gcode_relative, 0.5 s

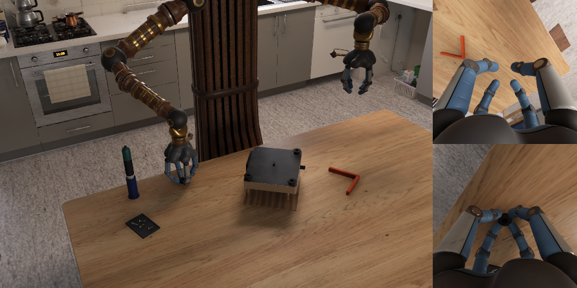R 499 -507 781, 0 0 -100, 100 0 0, 28, tips 0 -23 179, 23 0 179, 0 25 179, -25 1 179. L 605 280 1059, 0 0 -100, -100 0 0, 44, tips 0 32 179, 32 0 179, 0 -32 179, -32 0 179. Base. Camera 1919 -974 1832, -78 35 -51, 43 90 -4

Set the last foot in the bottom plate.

T1 G91 G1 X1.9 Y3.8 Z27.5 A0.1 B0.1 C-0.3 S13.6
T2 G91 G1 X0.0 Y0.0 Z0.0 A0.0 B0.0 C0.0 S44.7
